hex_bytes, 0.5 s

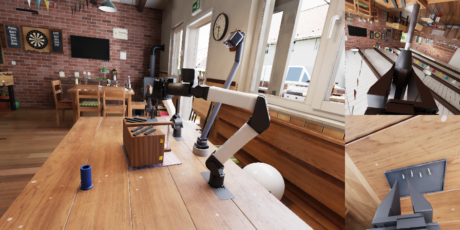R -145 455 1699, -2 100 3, 18 3 -98, 22. L -80 134 880, -88 4 48, -48 2 -88, 34. Camera 483, 2 24 97, 100 -7 0

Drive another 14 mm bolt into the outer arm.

800800800800800800B4E85B8017EE7FF856800B25
